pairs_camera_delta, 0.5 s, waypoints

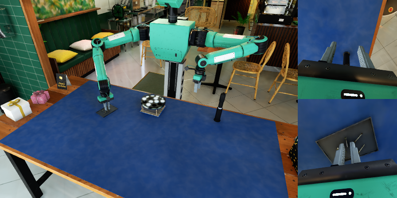R -327 72 1503, 0 84 55, -80 33 -50, 14. L 342 -73 1355, 0 83 55, 52 -47 71, 54. Base. Camera 915, 0 -84 -55

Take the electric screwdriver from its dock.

R: position x=+0 y=+0 z=+0 rotation rx=+0.0 ry=+0.0 rz=-0.1 grip=-1 | L: position x=+152 y=+9 z=-69 rotation rx=-0.4 ry=-29.0 rz=-19.1 | base forward=+0 left=+0 turn_left=+0.0
